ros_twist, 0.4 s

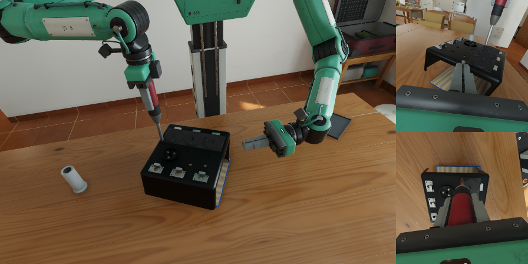R 435 -267 288, 0 1 -100, -97 26 0, 36. L 541 -15 154, 0 -100 -8, -100 0 0, 2. Camera 963 -194 624, -74 7 -67, 16 98 -8

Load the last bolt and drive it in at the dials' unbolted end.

right_twist: {linear: {x: 0.002, y: 0.001, z: 0.014}, angular: {x: 0.00, y: 0.00, z: 0.00}}
right_gripper: {position: 0.000}
left_twist: {linear: {x: 0.000, y: 0.000, z: 0.000}, angular: {x: 0.00, y: 0.00, z: 0.00}}
left_gripper: {position: 0.000}
